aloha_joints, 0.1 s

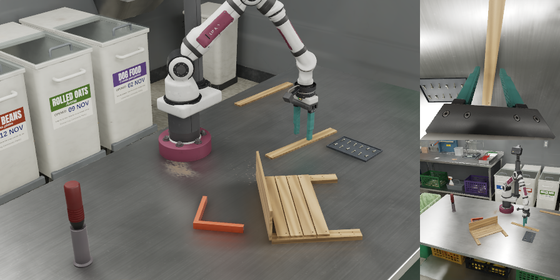R joints -45 39 110 -9 36 -44, 269 271 39, 0 0 -100, -98 17 0, 46. Camera 1293 -1259 952, -61 65 -45, 74 67 -3
[-0.790, 0.676, 1.916, -0.164, 0.633, -0.772, 0.57]

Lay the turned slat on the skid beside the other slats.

[-0.790, 0.686, 1.917, -0.159, 0.620, -0.771, 0.57]
